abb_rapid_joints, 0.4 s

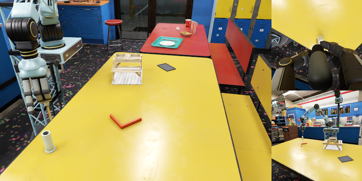R joints 51 32 -23 98 16 53 -16, 320 -627 275, 2 0 -100, 42 -91 1, 23, tips 0 -22 175, 30 18 177, 0 25 177, -30 105 172. Torso joints 511. Base. Camera 825 -1326 729, -12 86 -49, 99 14 -1
MoveAbsJ [50.7,31.7,-23.2,98.1,16.2,52.8,-15.6], vmax, fine, tool0;
g_MoveTo 23.5;
Set_thumb [0.0,-22.0,175.0];
Set_index [30.3,18.5,177.2];
Set_middle [0.0,24.7,177.4];
Set_ring [-30.3,105.5,171.9];
Set_torso [511.2];
Set_base [0.0,0.0,0.0];

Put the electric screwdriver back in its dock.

MoveAbsJ [53.4,35.9,-23.6,93.3,17.7,53.4,-14.8], vmax, fine, tool0;
g_MoveTo 9.0;
Set_thumb [0.0,0.2,165.8];
Set_index [30.3,0.4,170.0];
Set_middle [0.0,4.0,169.9];
Set_ring [-30.3,107.9,170.2];
Set_base [0.0,0.1,0.0];
